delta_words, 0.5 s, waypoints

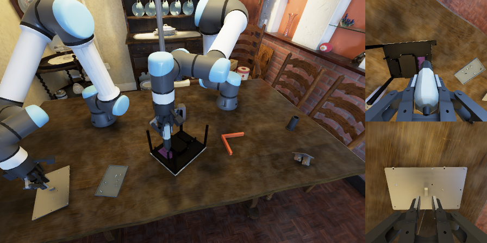R -560 613 337, 6 100 2, 44 -1 -90, 24. L -68 462 481, -1 100 -1, -75 -1 -67, 32. Camera 1446, 0 66 76, 100 0 0

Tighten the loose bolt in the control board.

R right 0 L left 20 up 24 away 58 tipnear 1 close 10
